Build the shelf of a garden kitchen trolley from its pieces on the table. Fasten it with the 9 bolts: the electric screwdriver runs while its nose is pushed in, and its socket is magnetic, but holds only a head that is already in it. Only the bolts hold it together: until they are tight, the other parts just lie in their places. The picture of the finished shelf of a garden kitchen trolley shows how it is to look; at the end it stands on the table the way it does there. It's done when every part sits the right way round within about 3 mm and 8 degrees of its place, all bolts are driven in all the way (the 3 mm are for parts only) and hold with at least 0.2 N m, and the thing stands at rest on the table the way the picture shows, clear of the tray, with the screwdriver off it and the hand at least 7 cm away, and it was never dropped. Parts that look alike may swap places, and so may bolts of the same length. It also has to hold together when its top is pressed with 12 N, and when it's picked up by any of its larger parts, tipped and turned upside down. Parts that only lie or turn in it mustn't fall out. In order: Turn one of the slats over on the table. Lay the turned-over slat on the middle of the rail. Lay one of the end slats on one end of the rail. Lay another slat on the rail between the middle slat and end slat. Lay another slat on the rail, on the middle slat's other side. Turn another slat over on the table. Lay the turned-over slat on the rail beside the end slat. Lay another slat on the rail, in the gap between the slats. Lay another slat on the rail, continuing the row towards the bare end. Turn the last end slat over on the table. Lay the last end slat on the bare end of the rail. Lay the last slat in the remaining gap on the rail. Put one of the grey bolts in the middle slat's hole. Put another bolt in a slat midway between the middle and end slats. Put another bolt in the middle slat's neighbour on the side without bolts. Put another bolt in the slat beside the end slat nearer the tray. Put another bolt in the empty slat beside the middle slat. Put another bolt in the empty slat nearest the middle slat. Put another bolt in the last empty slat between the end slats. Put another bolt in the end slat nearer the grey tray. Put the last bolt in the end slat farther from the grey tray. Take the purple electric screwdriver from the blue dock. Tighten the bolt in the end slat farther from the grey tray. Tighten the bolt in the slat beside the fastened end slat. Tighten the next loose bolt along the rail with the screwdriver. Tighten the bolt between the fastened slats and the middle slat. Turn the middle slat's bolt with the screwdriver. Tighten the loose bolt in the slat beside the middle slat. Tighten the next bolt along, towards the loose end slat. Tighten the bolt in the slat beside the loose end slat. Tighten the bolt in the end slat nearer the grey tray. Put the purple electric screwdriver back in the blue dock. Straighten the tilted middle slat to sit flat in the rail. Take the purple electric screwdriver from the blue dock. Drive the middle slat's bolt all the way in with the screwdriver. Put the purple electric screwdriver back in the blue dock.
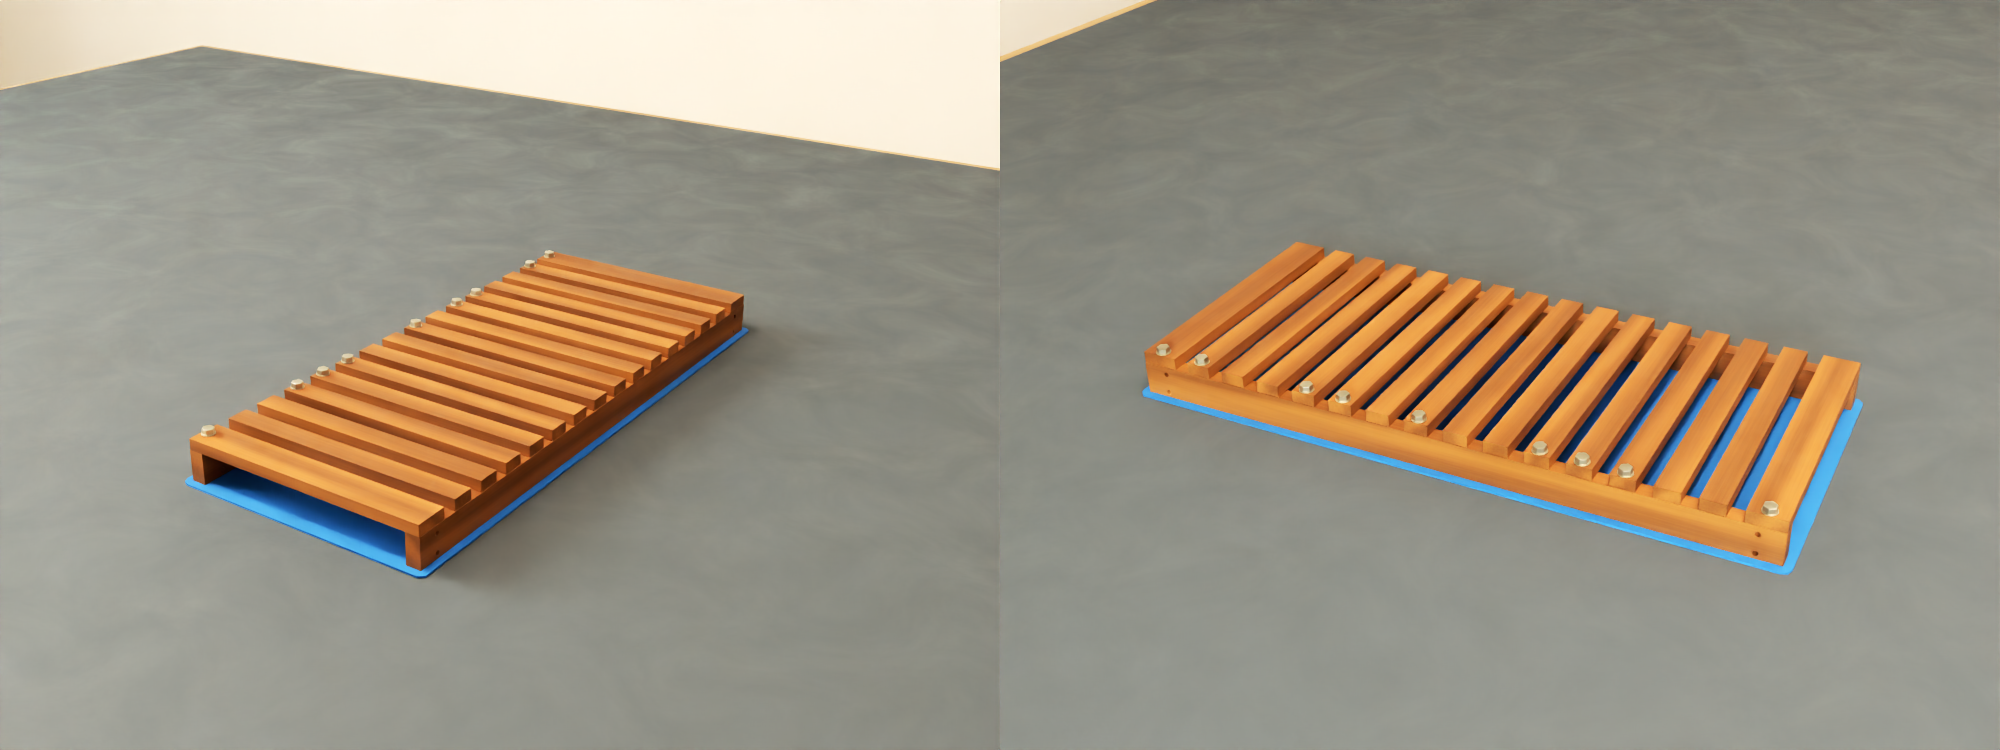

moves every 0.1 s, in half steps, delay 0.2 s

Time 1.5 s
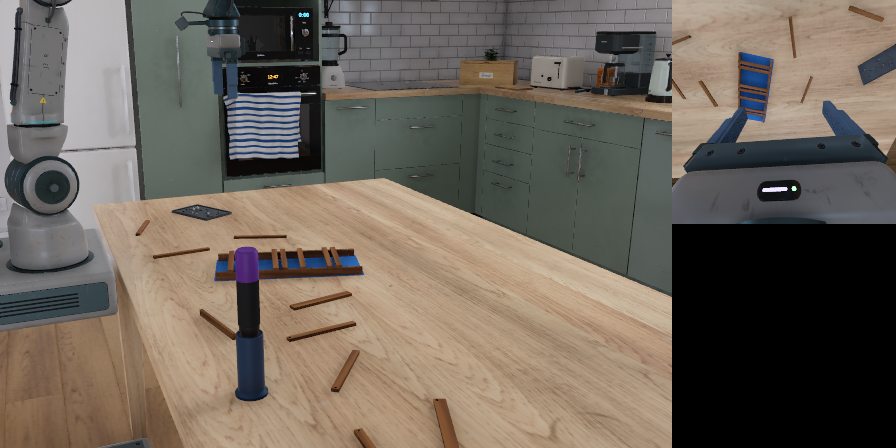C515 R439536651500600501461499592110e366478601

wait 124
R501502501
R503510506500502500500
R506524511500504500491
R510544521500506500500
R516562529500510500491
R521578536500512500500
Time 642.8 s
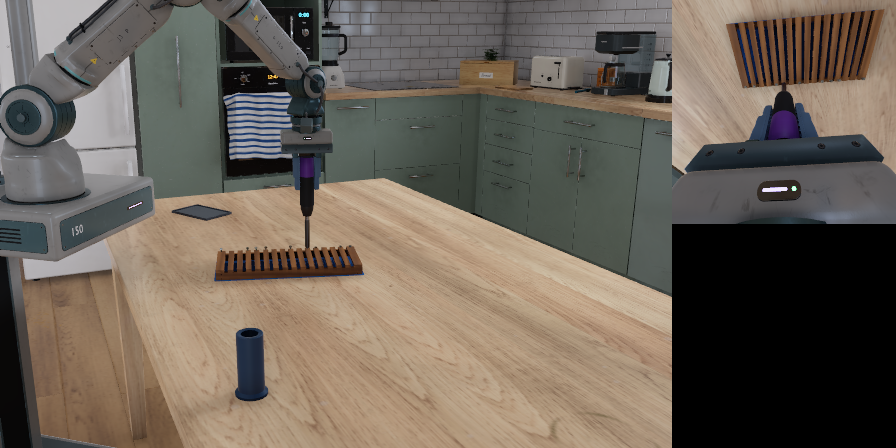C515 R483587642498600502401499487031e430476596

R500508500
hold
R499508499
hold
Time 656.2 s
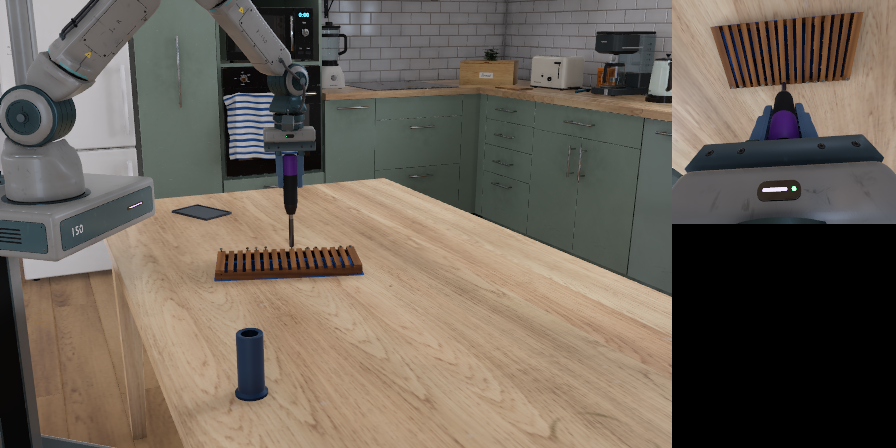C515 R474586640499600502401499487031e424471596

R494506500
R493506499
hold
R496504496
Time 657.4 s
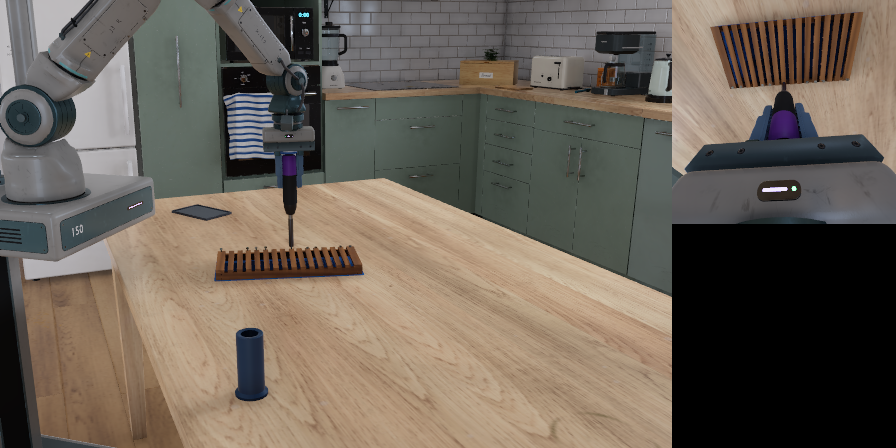C515 R473586641499600501401500487031e424470596

hold
R497508500
hold
R499508499
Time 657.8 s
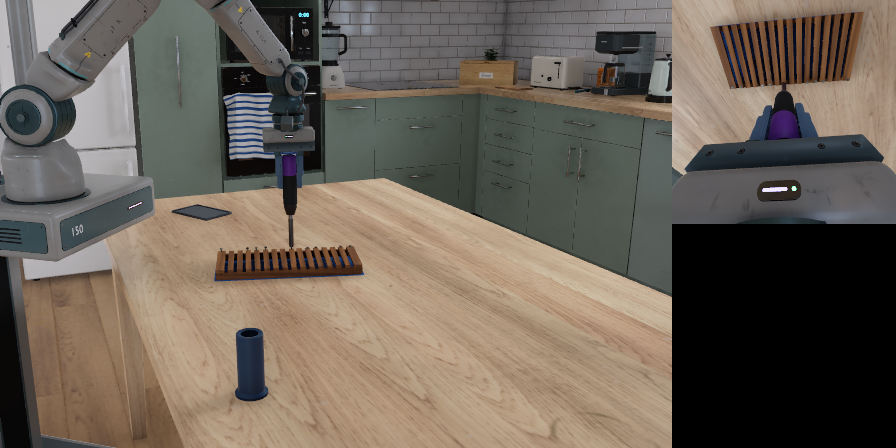C515 R473586640499600501401500487031e424470596

hold
R499508499
hold
hold
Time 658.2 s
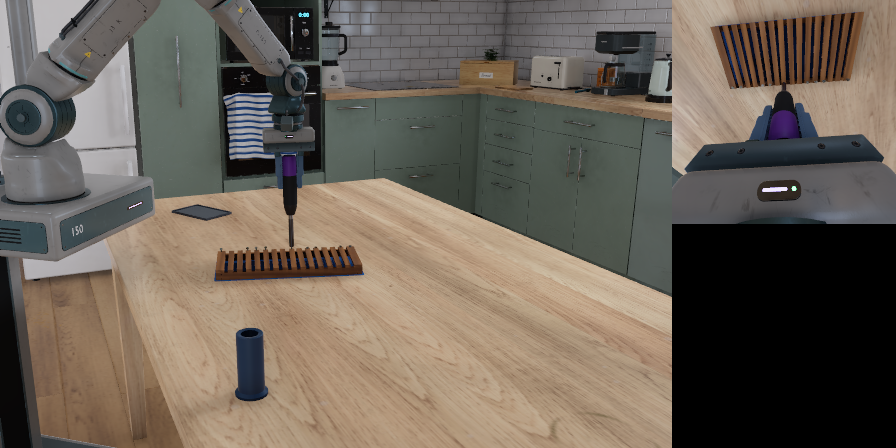C515 R473586640500600502401500487031e424470596

R499508499
hold
hold
hold
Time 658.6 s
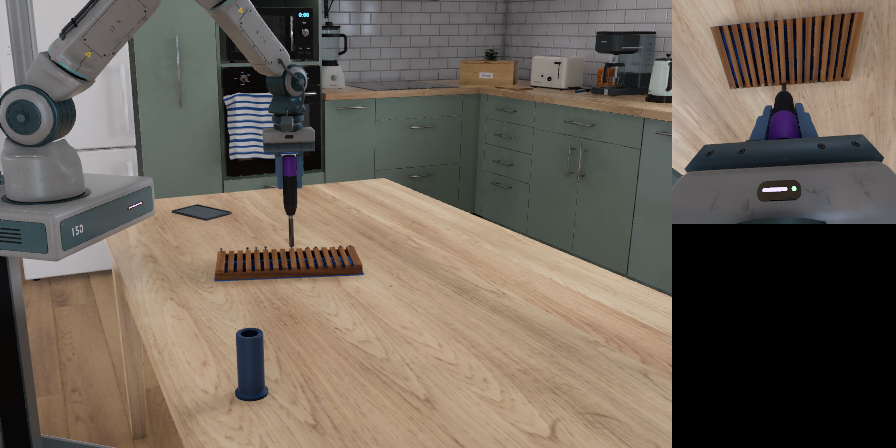C515 R473586640500600501401500487031e424470596

hold
R499510499
hold
hold
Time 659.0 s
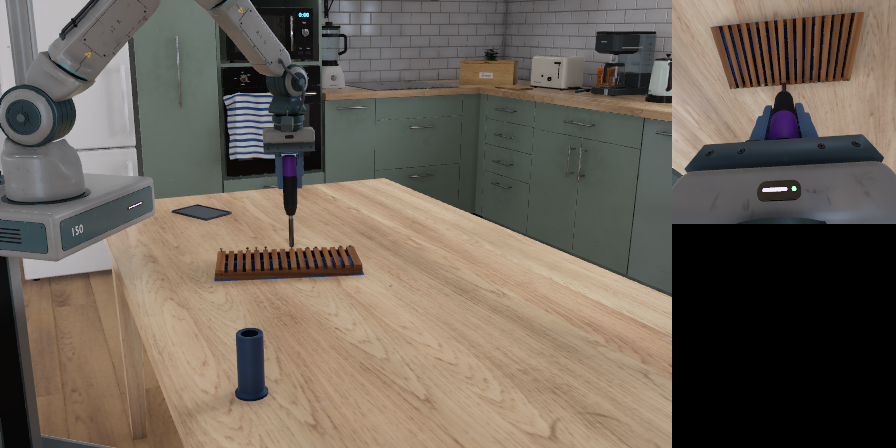C515 R473586640500600502401500487031e424470596

R499510499
hold
hold
R497512500
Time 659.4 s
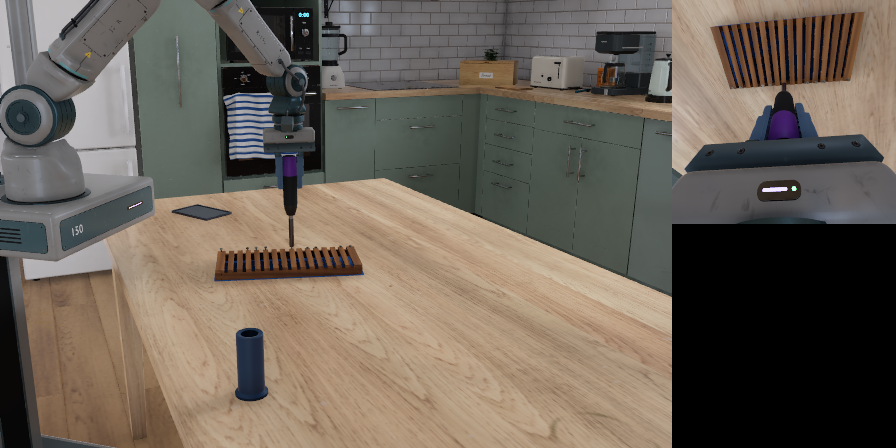C515 R473586640499600502401500487031e424471596

hold
hold
hold
R503500500500500500500
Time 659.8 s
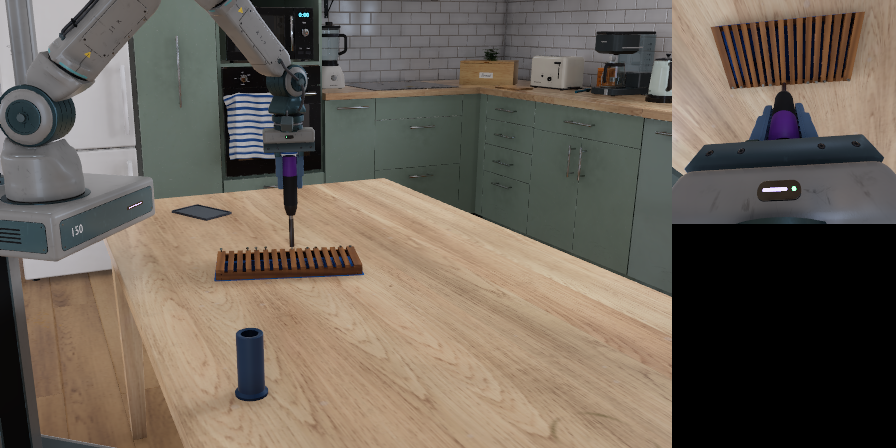C515 R473586640500600501401500487031e424470596

R500498500
hold
hold
hold
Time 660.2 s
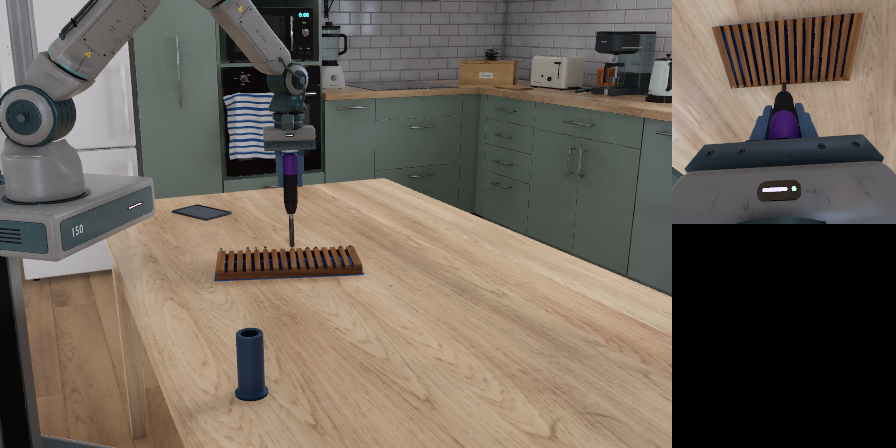C515 R473585641500600501401500487031e423470596

hold
hold
hold
hold
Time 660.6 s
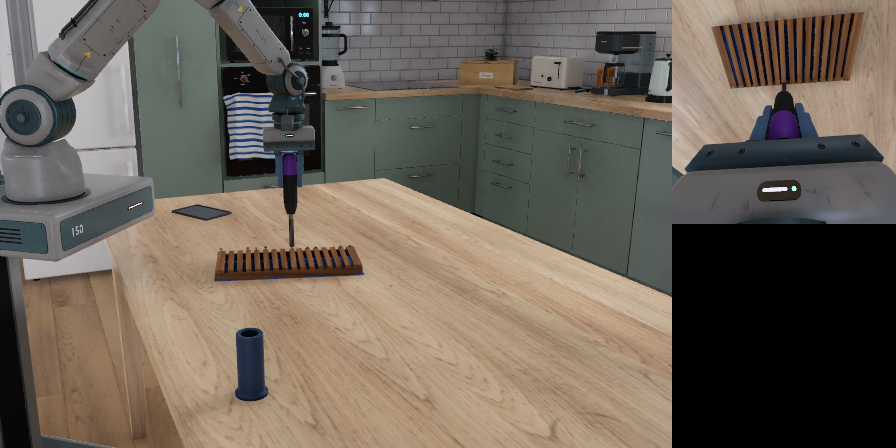C515 R473585641500600501401500487031e423470596

hold
R499502499499502501500
R499500499
R499496499499500501500
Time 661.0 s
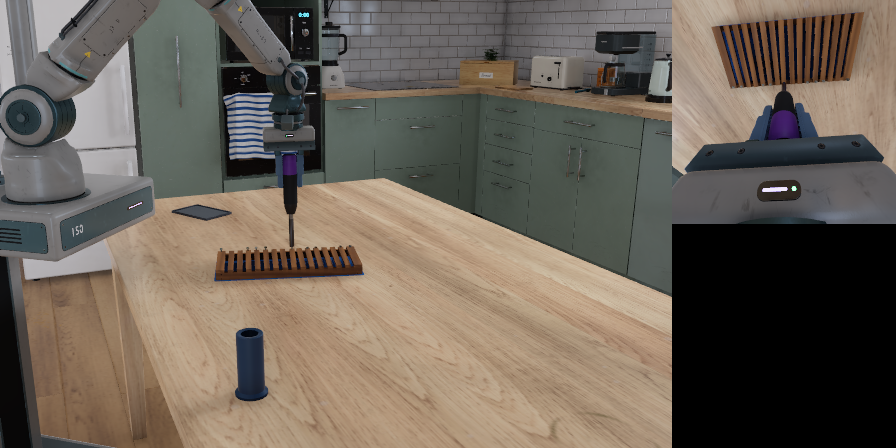C515 R473585641500600501401500487031e423470596

R497490500
R500486503497500500500
R500484508493500499500
R505492518486500498500
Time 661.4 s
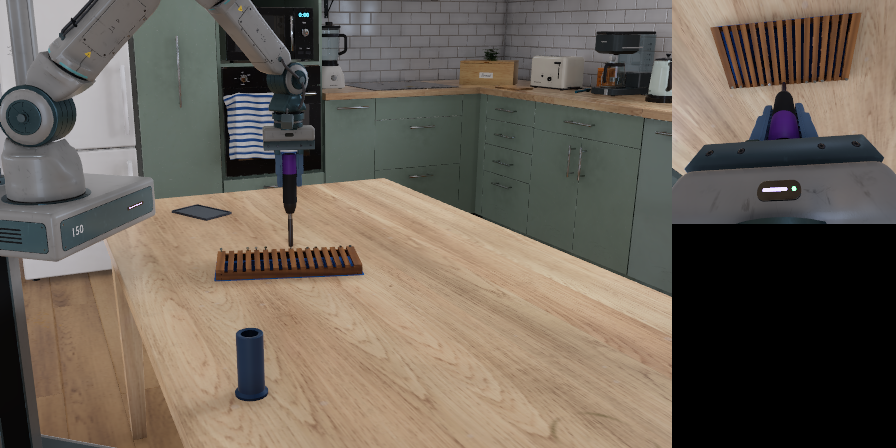C515 R473584641499600501401499487031e423470596

R506502528476500496500
R507508534470500497500
R505506535469500495500
R507504534469500495500
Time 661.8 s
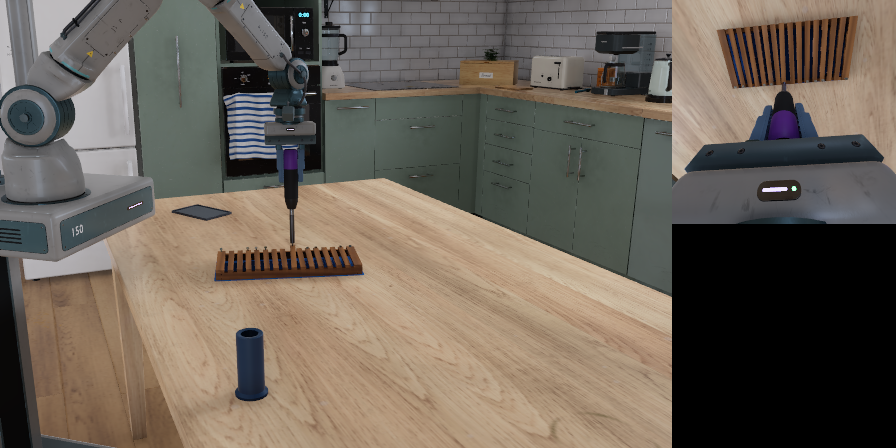C515 R474584645500599488401499487031e424472607

R508504532470500494500
R505504530476500494500
R503502523482500496500
R500500511490500499500
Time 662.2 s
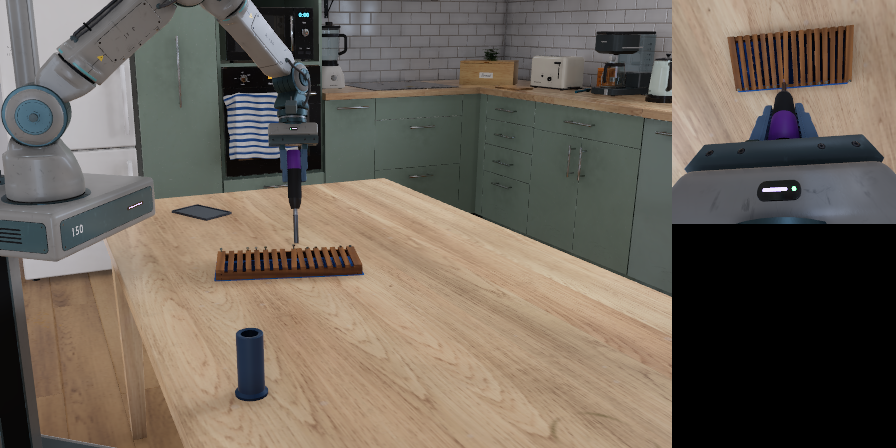C515 R476585652503594467401499488031e426479622

hold
hold
hold
R500498500
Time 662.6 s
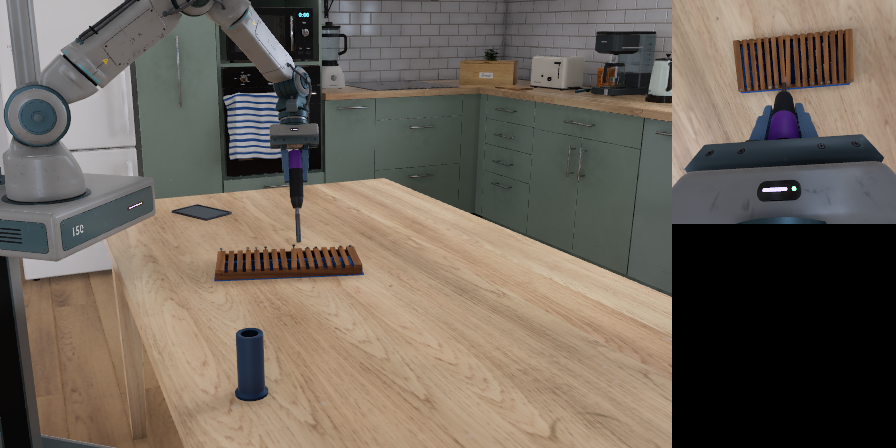C515 R476586655504592461401499488031e426481625

hold
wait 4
R501496493507500501500
R502494486514500502500
R504492473523500502500
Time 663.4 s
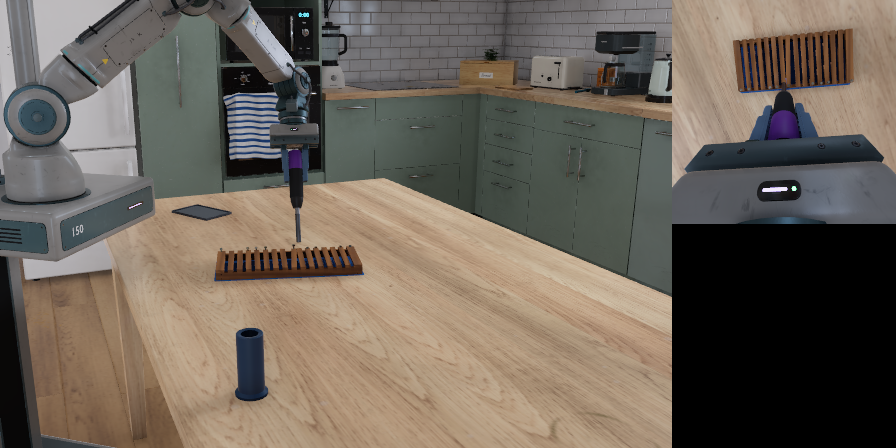C515 R476586655504592461401499488031e426480623

R503492465528498505500
R505492460531500505500
R506490462531500505500
R505492466531500505500
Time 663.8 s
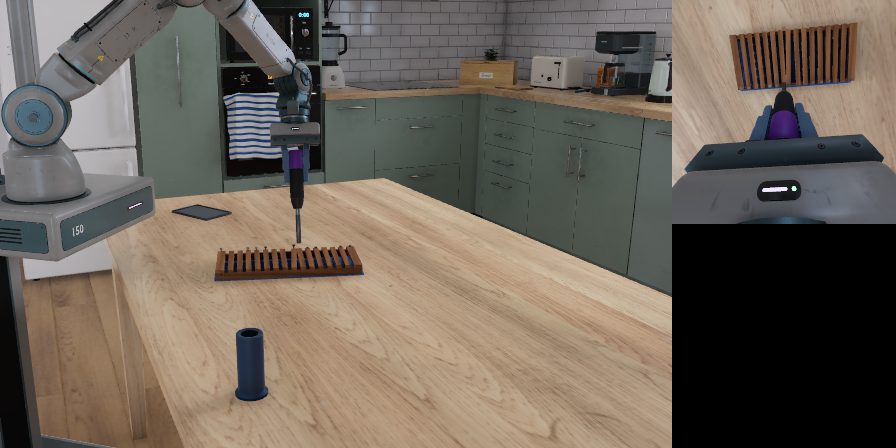C515 R477584649501598478401499487031e426474610

R505492469527500504500
R504500479517500502500
R503506491507500501500
R499510501
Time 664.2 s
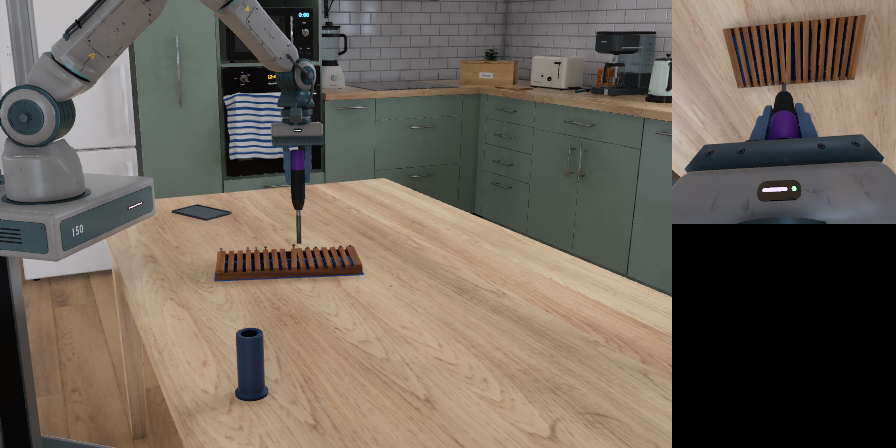C515 R478583641499600499401499487031e425472597

R497508500
R494504497
R493500499
R493498499
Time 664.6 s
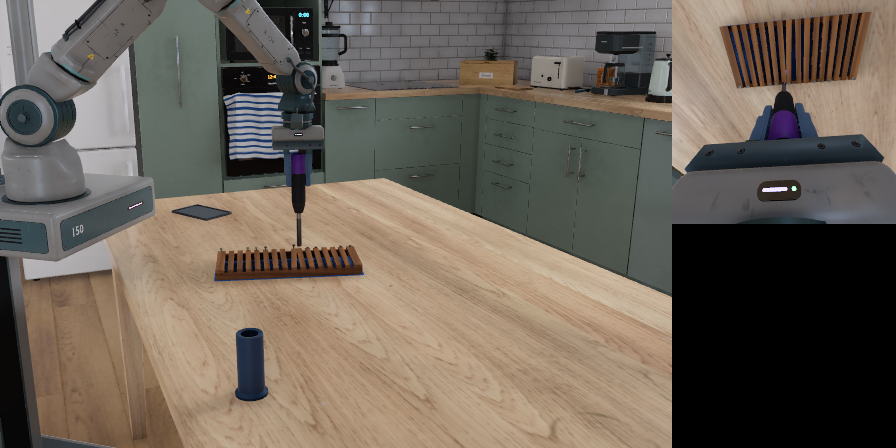C515 R478585641499600501401499487031e426472597

R493496499
R493498499503500500500
R493498499
R494496497500500500500
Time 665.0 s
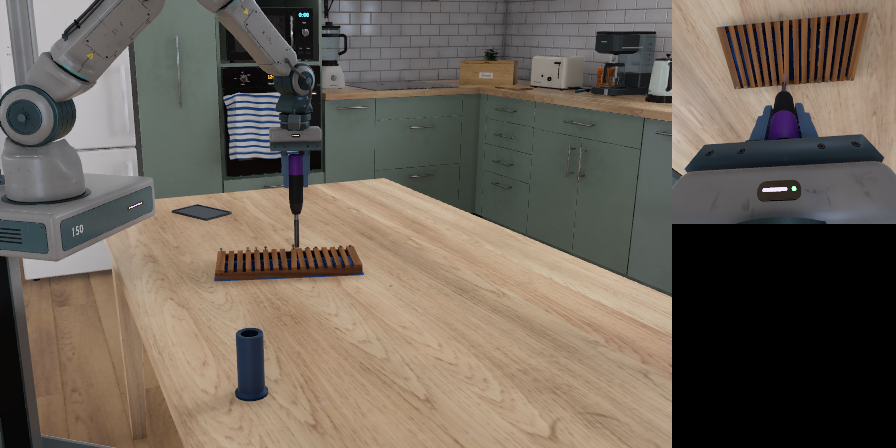C515 R476585641499600501401499487031e425472596

R496492499
R500488503497500500500
R504486507494500500500
R505490518486500498500
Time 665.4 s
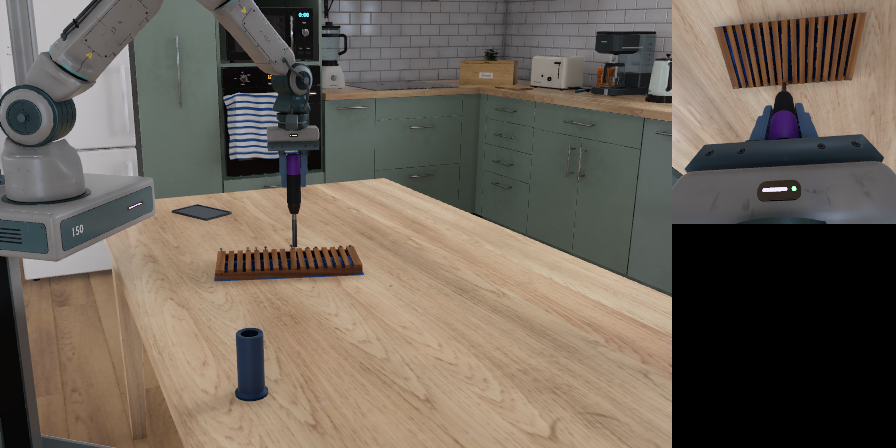C515 R475585641499600501401499487031e424471597

R502498527479500496500
R501502537472500495500
R501506537469500495500
R499508535467500497500
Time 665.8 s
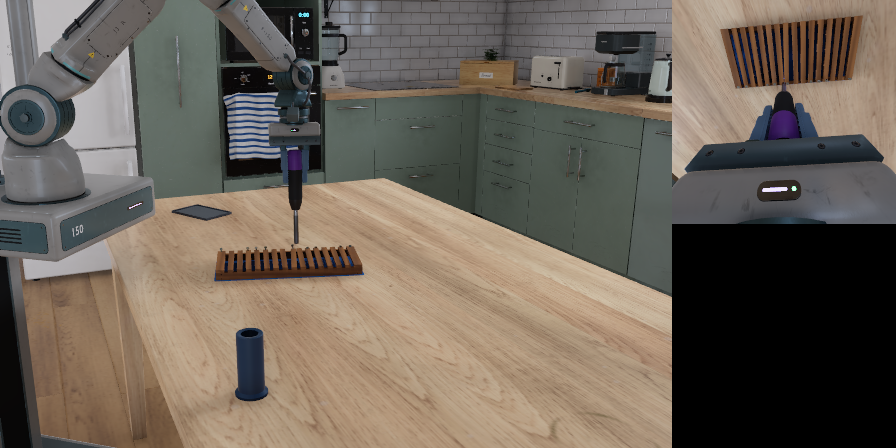C515 R476584645500599489401499487031e425473607

R499506535469500495500
R499504530474500495500
R498502523482500496500
R499500510490500499500
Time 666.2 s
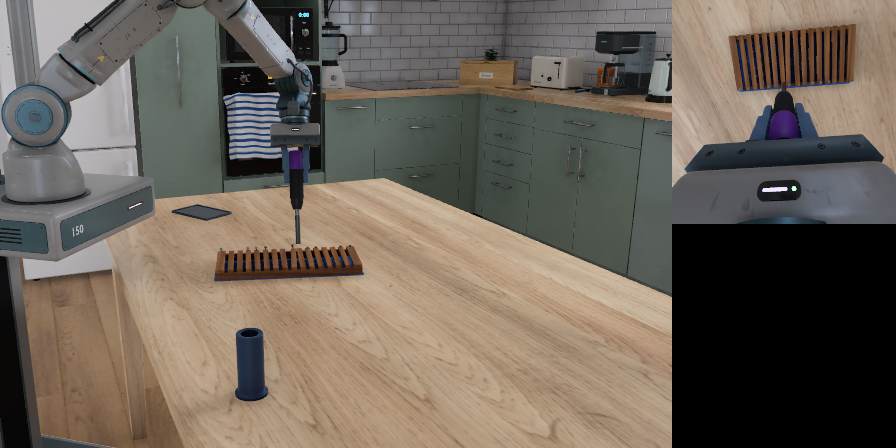C515 R476586653503594467401499488031e426479622

hold
hold
hold
hold
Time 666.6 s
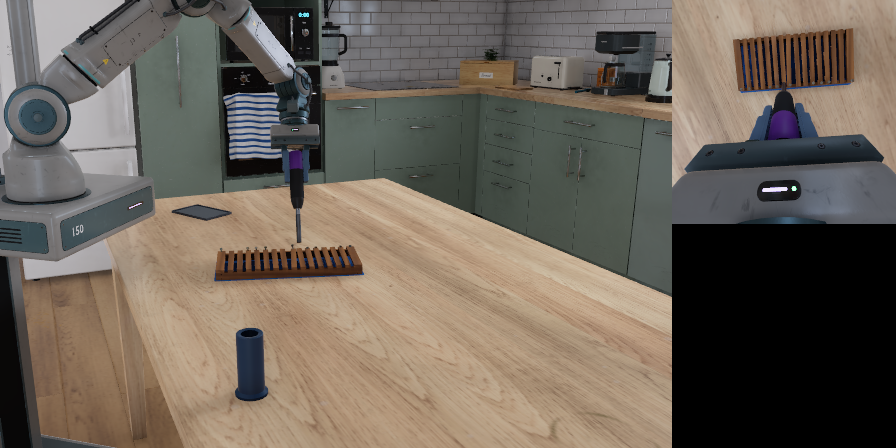C515 R476586655503592461401499488031e427481625

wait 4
R503498500501500501500
R510498493507502510500
R518498484513506518500
R525500477518508522500
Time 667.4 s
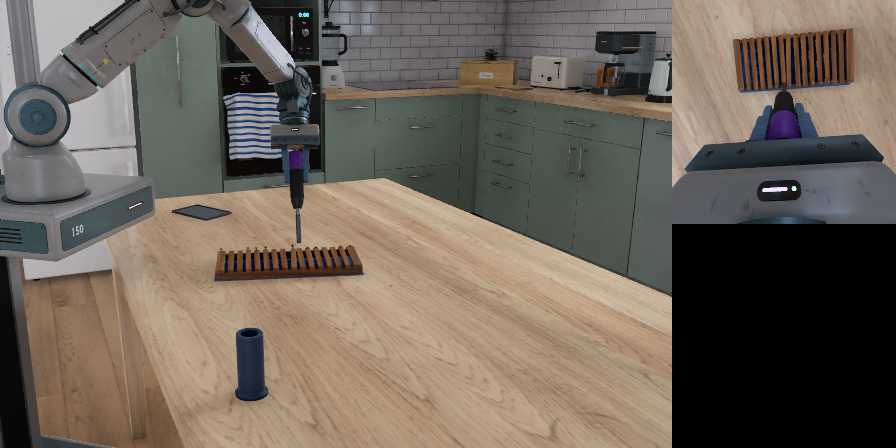C515 R477586655502592462401498488031e428481623

R526500475520508525500
R528500474522506526500
R529500472523506528500
R529500472522504529500
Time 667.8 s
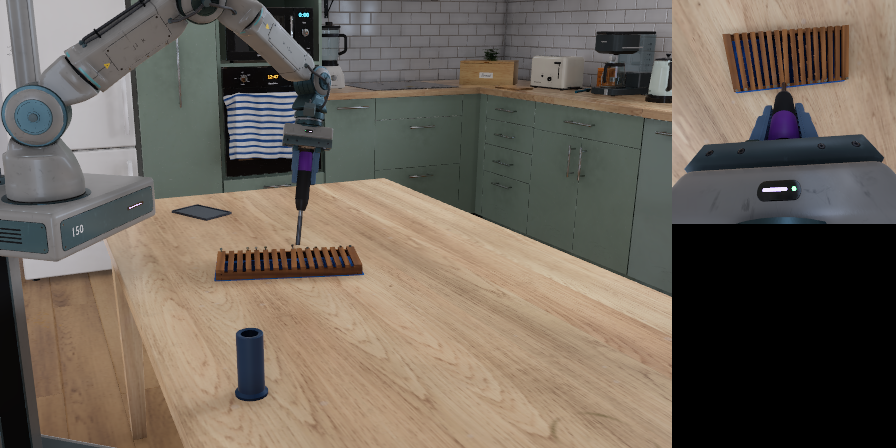C515 R482586650485596475402482492031e435487613

R528500474521504528500
R525500477519502524500
R518500481515500519500
R508502488509500511500
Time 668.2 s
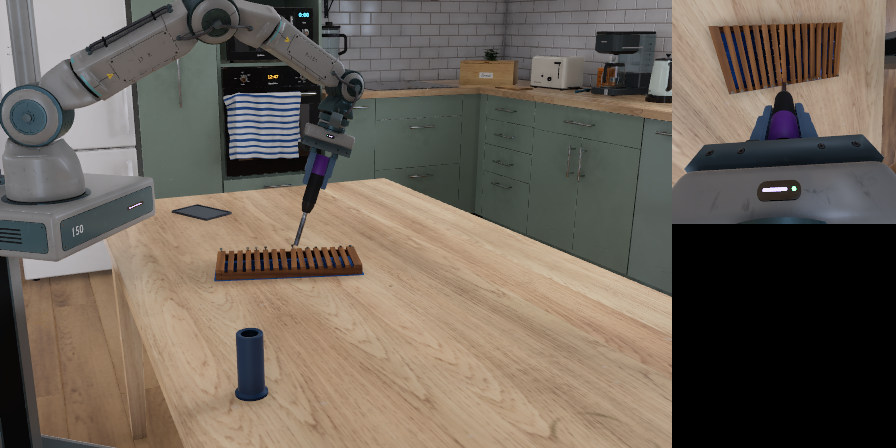C515 R488586644465593491407464490031e443497604

R501504499
R499504501
R497504500
R496502499
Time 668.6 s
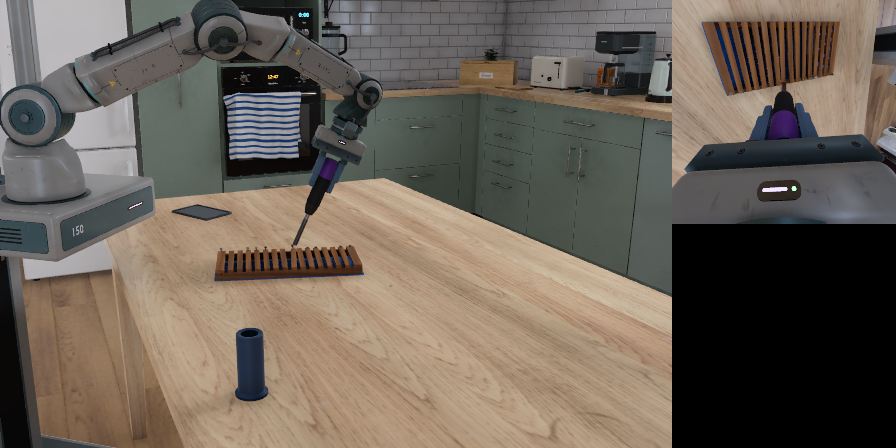C515 R490587642458591496410458488031e445500603

R494498500
R493496499
R493498499
R493498499
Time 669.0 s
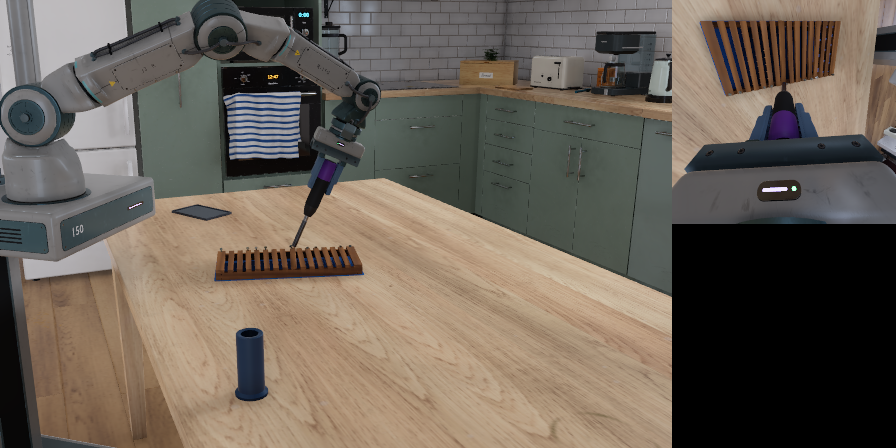C515 R489588642459591496410459488031e444500602

R490496499500500497500
R477492498501500484500
R462488494503500470500
R455488493506500462500
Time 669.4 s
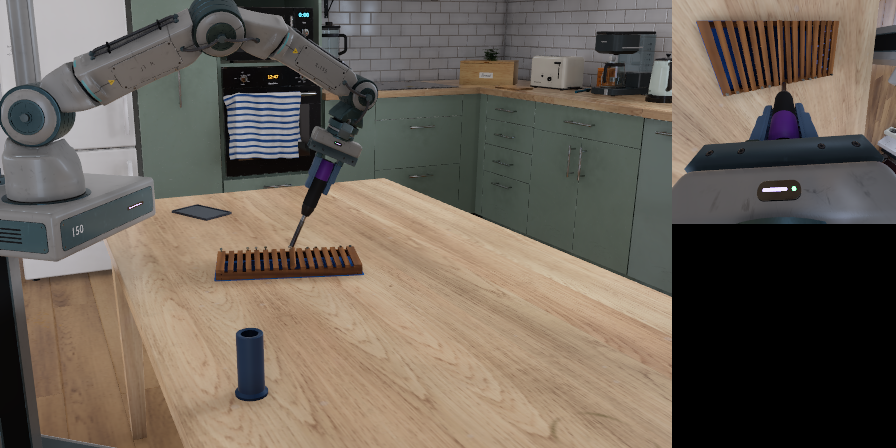C515 R487587642460592496409460488031e442495601

R456490491506500462500
R459496494505500463500
R462498494503500465500
R477500495502500477500
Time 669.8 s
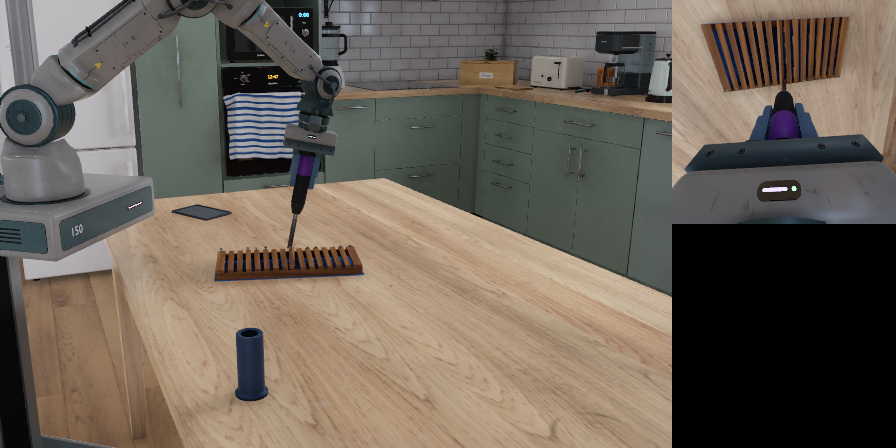C515 R477585641485599500402485487031e428475597

hold
hold
hold
hold
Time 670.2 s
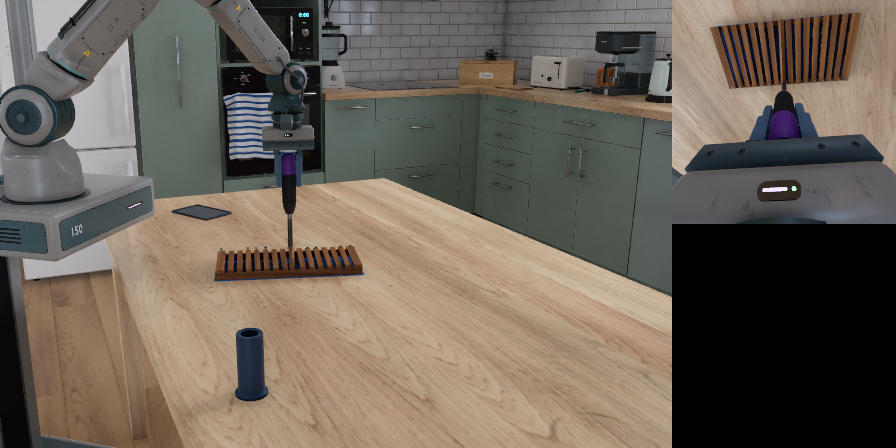C515 R473585640498600502401499487031e423470597

hold
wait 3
R500504500
R500506500
R500508500
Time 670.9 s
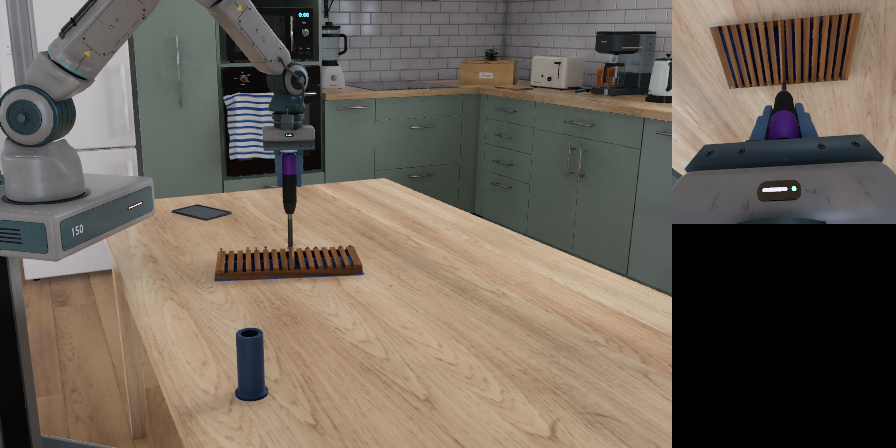C515 R473585640499600502401499487031e423470597

R501510501
R501510501
R503510500
hold
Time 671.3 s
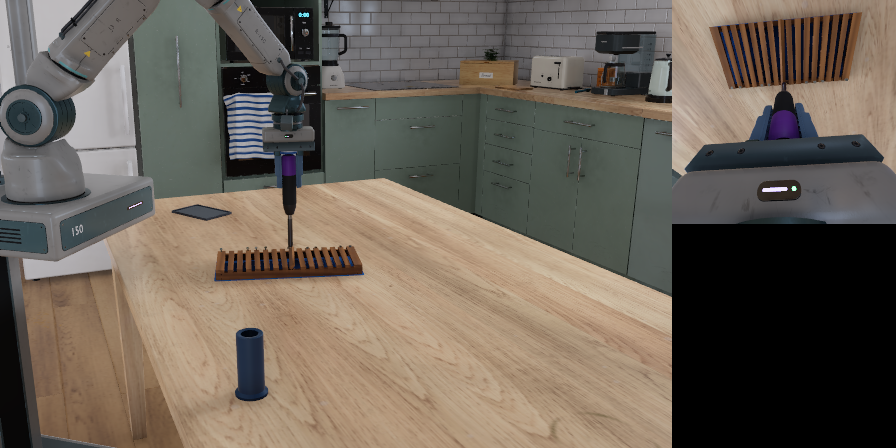C515 R473586640499600501401499487031e423470597

hold
R501510499
hold
R499510499
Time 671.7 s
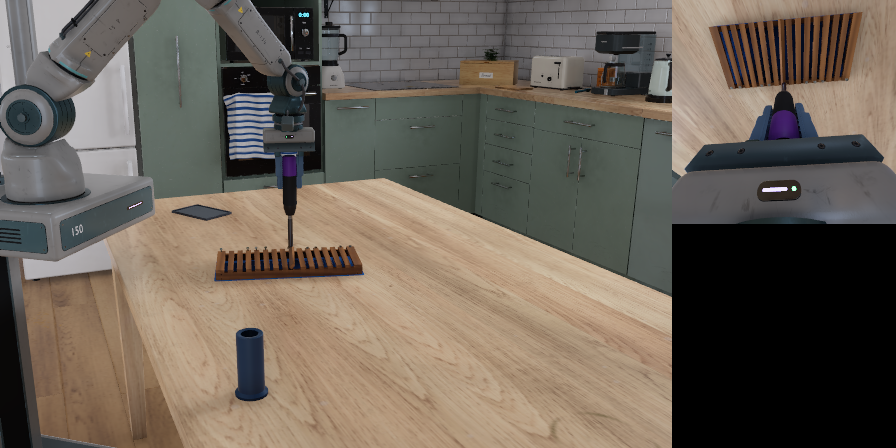C515 R473586640498600501401499487031e424470597

hold
R500510500
hold
hold
hold
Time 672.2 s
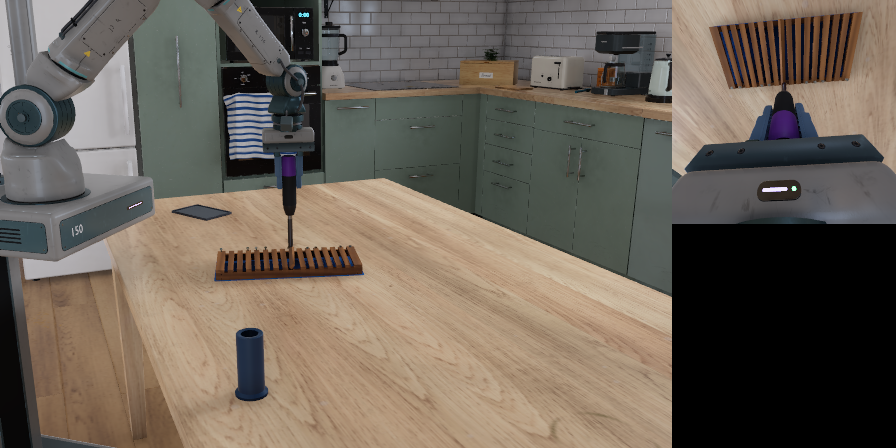C515 R473586640499600501401499487031e423470597

R500512500
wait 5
R501514499
hold
hold
hold
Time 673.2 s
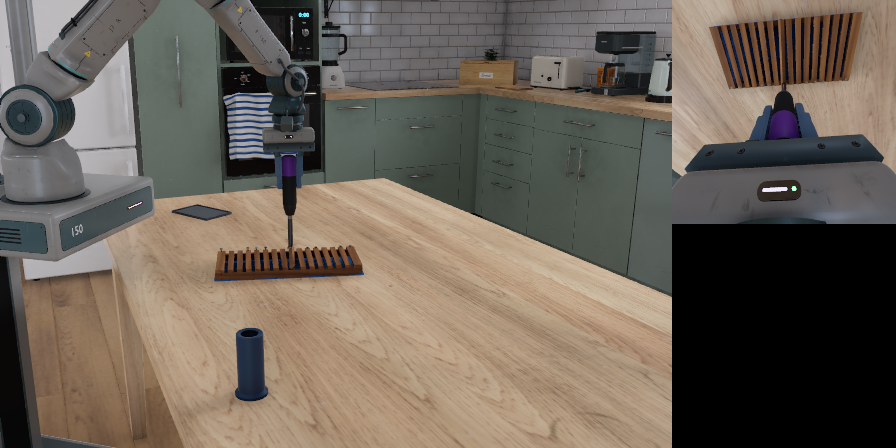C515 R473586640499600501401499487031e423470597

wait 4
R501516499
hold
R501500501
R500500500
R500502500
hold
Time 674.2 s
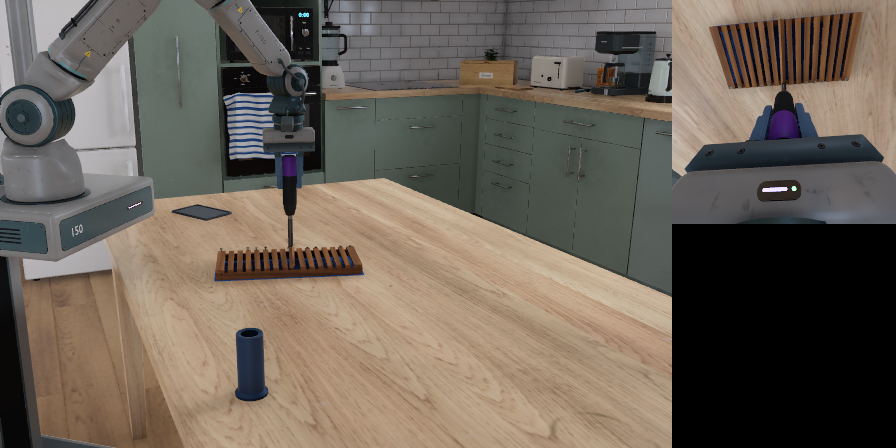C515 R473585641498600501401499487031e423470597

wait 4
R501504499
R503504500
hold
R504506498
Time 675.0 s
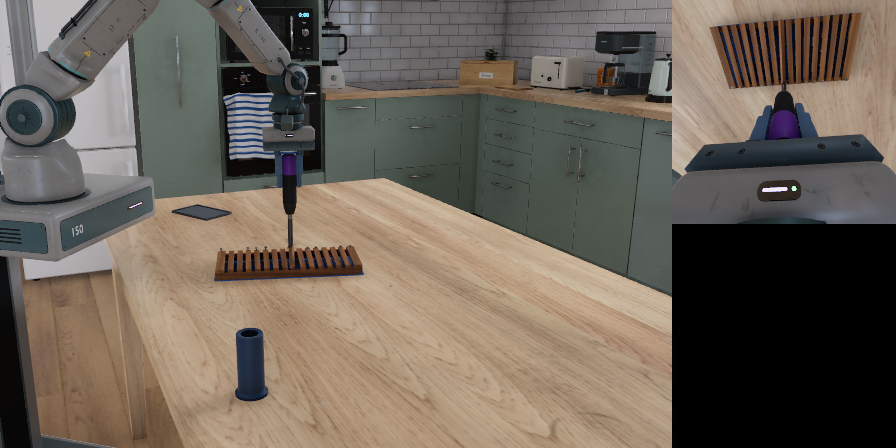C515 R473585640499600501401499487031e423470597

hold
R503504500
R500504503
R497504503
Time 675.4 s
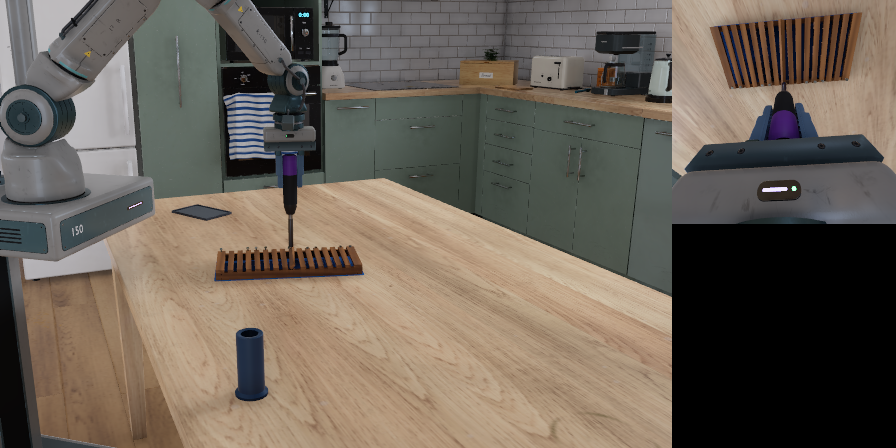C515 R474585640498600502401499487031e423470597

R496506502
R494506500
R496504499
R497504497
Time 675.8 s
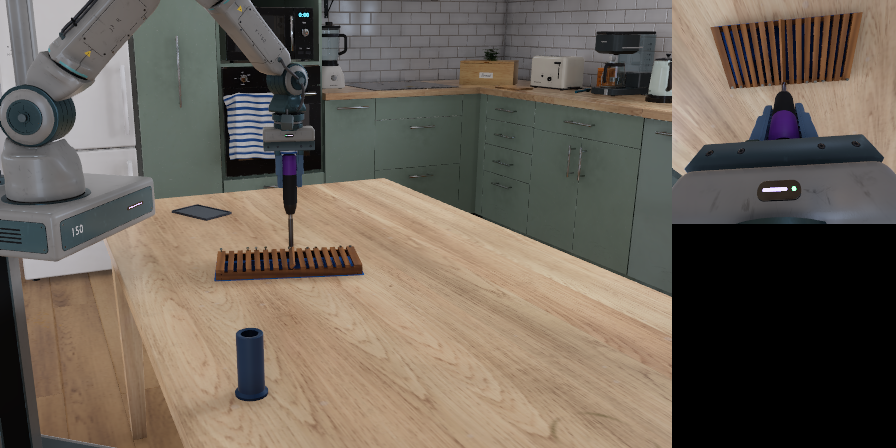C515 R473586641499600501401500487031e423470598

hold
R500504497
R501504499
hold
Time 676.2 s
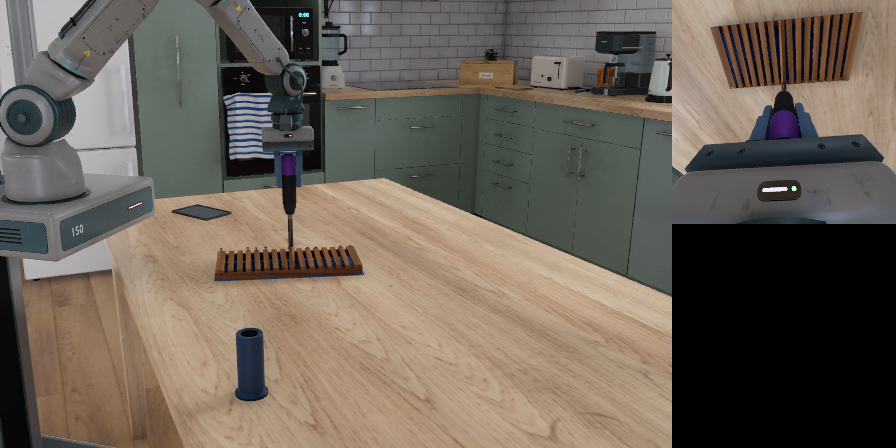C515 R473585640500600502401500487031e423469597

R500506500
R500508500
R500510500
hold
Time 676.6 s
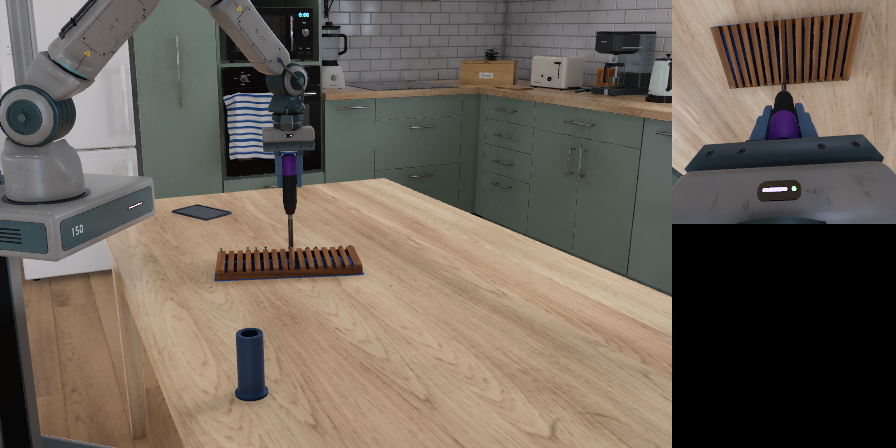C515 R473586640499600502401499487031e423470597

hold
hold
R500508500
hold
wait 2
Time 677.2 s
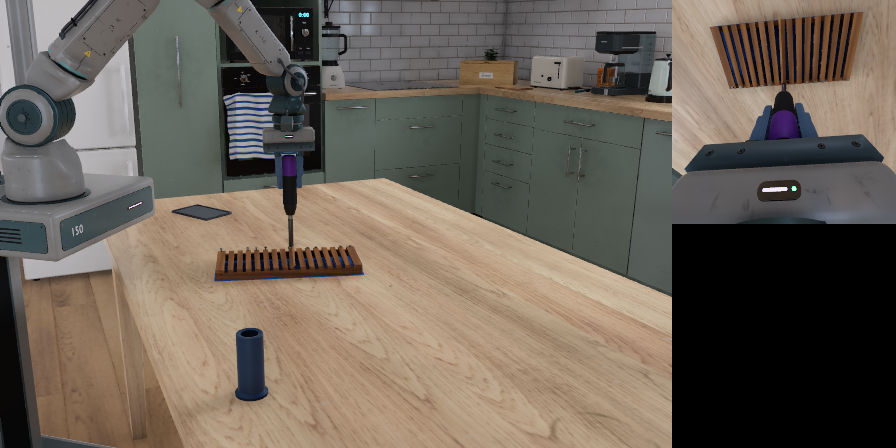C515 R473586640499600501401499487031e423470597

hold
R499510499
hold
hold
R500510500
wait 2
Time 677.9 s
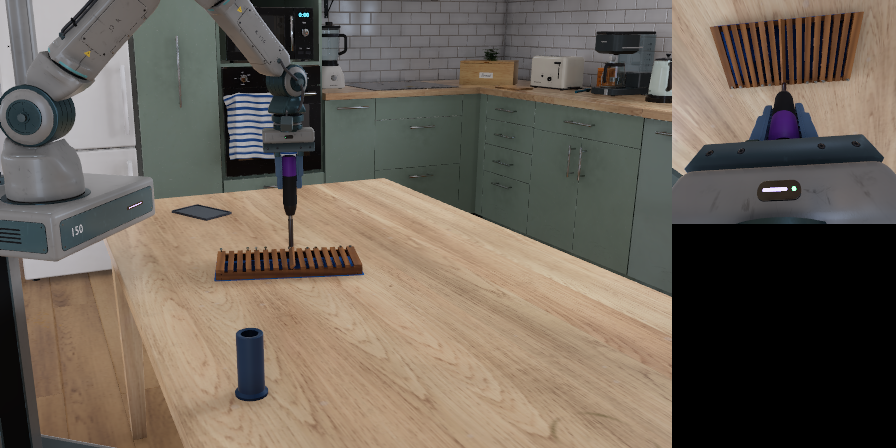C515 R473586640499600501401500487031e423470597

R501510499
hold
R500512500
hold
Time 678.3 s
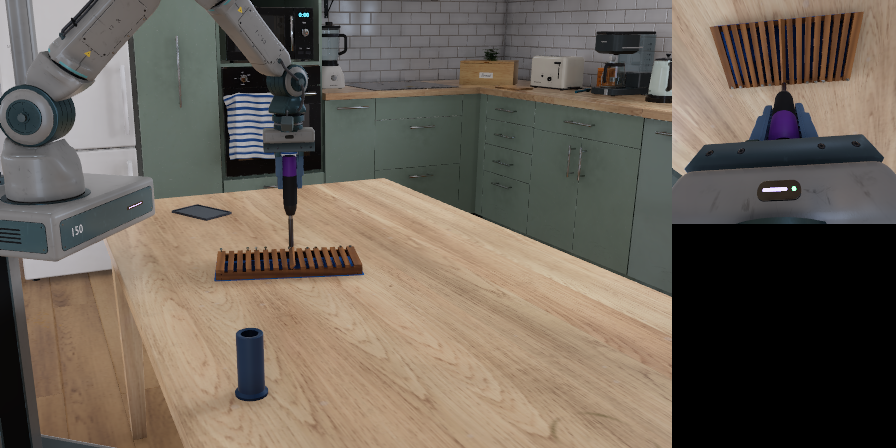C515 R473586640499600501401499487031e423470597

R499512499
hold
hold
R500514500
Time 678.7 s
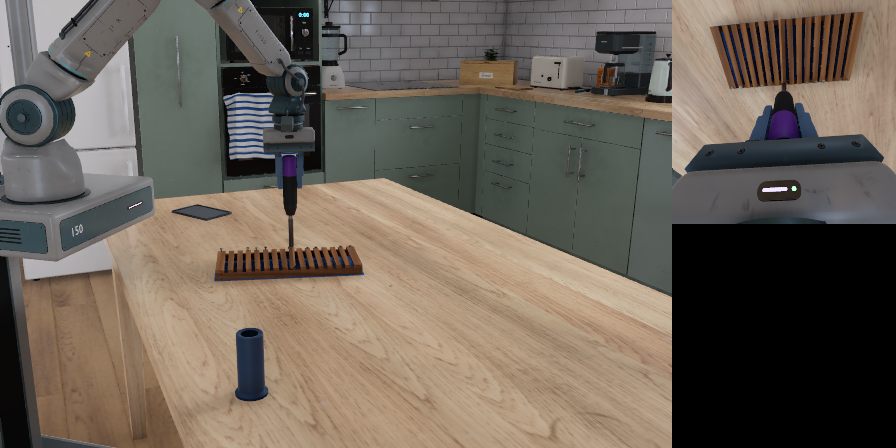C515 R473586640499600501401499487031e423470597

hold
R500498500500500500500
hold
hold
R500506500500500503500
